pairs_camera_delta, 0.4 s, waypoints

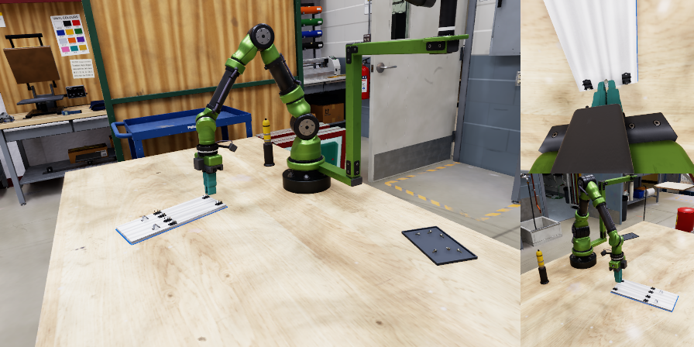R -163 54 1168, 3 96 29, -64 -21 74, 6. Camera 473, -8 -94 -33

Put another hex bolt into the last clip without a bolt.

position x=+0 y=+2 z=+2 rotation rx=+0.0 ry=+0.1 rz=+0.0 grip=-6
